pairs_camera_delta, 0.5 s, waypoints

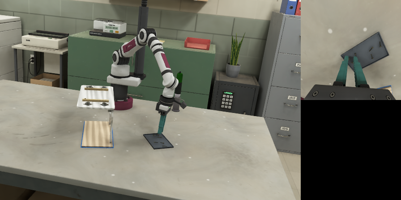R 49 146 1571, -17 93 33, -32 26 -91, 16. Camera 669, 9 -94 -32

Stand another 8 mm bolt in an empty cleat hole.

position x=-4 y=-3 z=+6 rotation rx=+0.1 ry=+2.5 rz=-0.2
